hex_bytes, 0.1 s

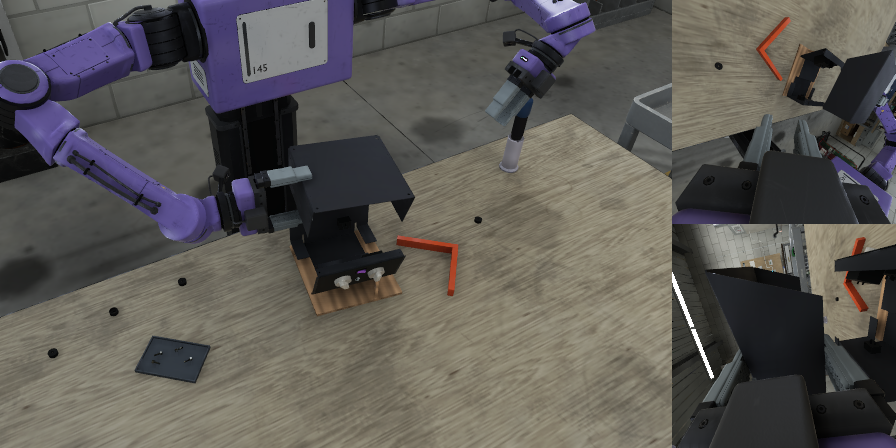R -51 686 812, 95 1 32, -1 100 0, 88. L 332 647 1022, -58 75 -33, -65 -66 -37, 30. Base. Camera 919, 1 68 73, 100 -1 0

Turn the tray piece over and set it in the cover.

8038AC8098008008002AC7F66E97EB9AE7FC7F5AD4800800800
